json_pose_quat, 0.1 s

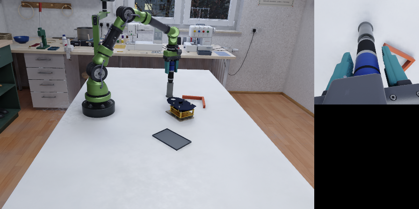R 398 223 166, 1 1 -100, 86 50 1, 52. Camera 222 -1189 571, 7 91 -41, 100 -5 4
{"arm": {"position": [0.398, 0.223, 0.166], "rotation": [0.005, 0.499, 0.867, 0.006], "gripper": 0.052}}

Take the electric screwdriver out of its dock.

{"arm": {"position": [0.398, 0.223, 0.165], "rotation": [0.006, 0.499, 0.867, 0.008], "gripper": 0.055}}
